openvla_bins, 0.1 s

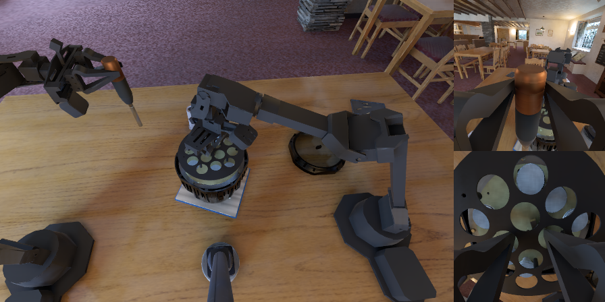R -42 -3 570, -3 58 82, 52 -69 50, 34. L -234 -169 437, 99 -6 14, 13 80 -58, 30. Head -6 54. Camera 659, 0 -59 -81

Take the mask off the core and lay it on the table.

128 127 126 128 128 128 124 128 128 128 128 128 128 98 128 128
